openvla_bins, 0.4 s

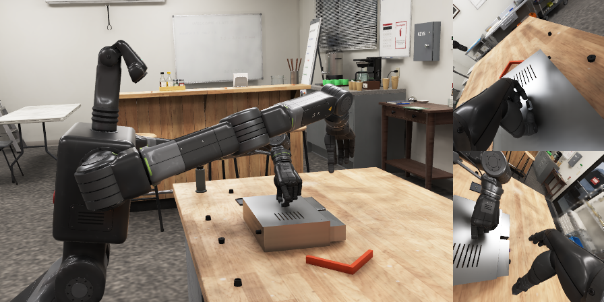R 309 39 1412, 4 98 18, 34 -18 92, 96, tips 15 -12 123, 21 106 124, 4 106 125, -13 107 122, -28 104 102. L 178 175 1558, 0 99 16, -20 -16 97, 17, tips 16 -24 106, 17 -70 107, 7 -43 70, -10 -40 64, -22 -40 57. Base. Camera 1303, -4 -98 -19

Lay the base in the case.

128 128 128 128 128 128 255 128 128 128 128 128 128 128 128 128 128 128 128 128 128 128 128 117 126 128 128 128 71 129 129 128 128 126 128 127 128 132 128 128 128 128 128 128 128 128 128
